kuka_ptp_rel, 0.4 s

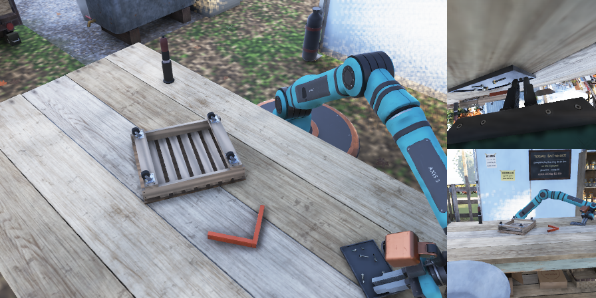R joints -59 43 66 -50 93 116, 683 693 19, 51 -62 -59, 77 64 0, 10. Base. Camera 1260 757 889, -52 -52 -68, -69 72 -1

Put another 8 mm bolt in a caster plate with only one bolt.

PTP_REL {A1 0.00, A2 0.04, A3 -0.09, A4 0.01, A5 0.07, A6 -0.10}
GRIP(13.2)
